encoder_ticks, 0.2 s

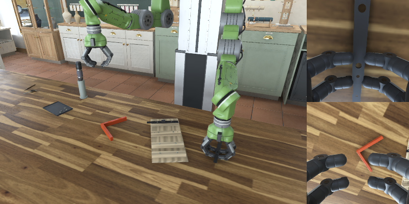R joints 14 -16 97 31 58 -145 -71, 492 -301 280, 0 0 -100, -43 91 0, 26, tips 18 -21 130, 18 21 131, -18 21 131, -18 -21 130. L joints 9 11 34 34 28 -94 -67, 547 272 4, 0 0 -100, -7 100 0, 11, tips 18 15 129, 18 -13 128, -18 -14 128, -18 13 128. Torso joints 781. Base. Camera 1255 344 589, -80 -39 -46, -43 90 -1
2211,1869,3148,2397,2713,393,1239,26,18,-21,130,18,21,131,-18,21,131,-18,-21,130,2151,2174,2436,2434,2370,973,1291,11,18,15,129,18,-13,128,-18,-14,128,-18,13,128,781,0,0,2048

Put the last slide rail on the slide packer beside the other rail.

2211,1869,3148,2397,2713,393,1239,26,18,-21,130,18,21,131,-18,21,131,-18,-21,131,2151,2156,2465,2445,2382,944,1304,0,18,12,127,18,-8,126,-18,-8,125,-18,8,126,781,0,0,2048
